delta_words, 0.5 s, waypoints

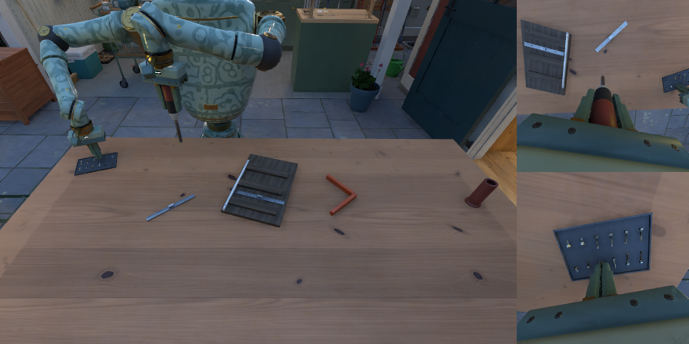R -644 668 788, -1 100 0, -92 0 -38, 2. L -249 373 667, 0 100 0, -96 0 27, 32. Base. Camera 690, 1 69 72, 100 -1 0

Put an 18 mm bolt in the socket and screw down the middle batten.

R right 50 up 50 near 20 tipnear 4 ccw 7 tipright 11 close 1 L right 1 up 1 away 1 tipaway 0 close 10 B500500500
